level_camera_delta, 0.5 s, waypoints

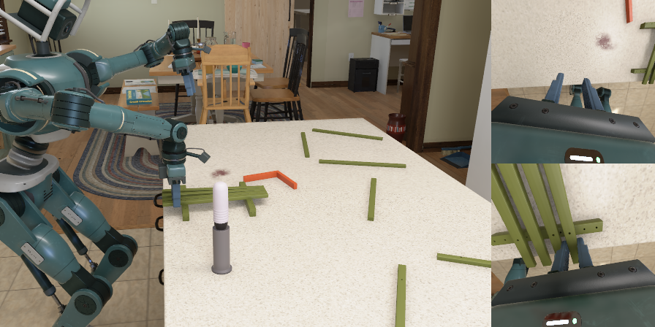R -197 583 1295, -1 100 0, 24 0 -97, 17. L -194 360 1753, 17 98 -2, -11 0 -99, 36. Base. Camera 622, 0 34 94, 100 0 0

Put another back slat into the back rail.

R500504500500500499483 L500500500 B500500500
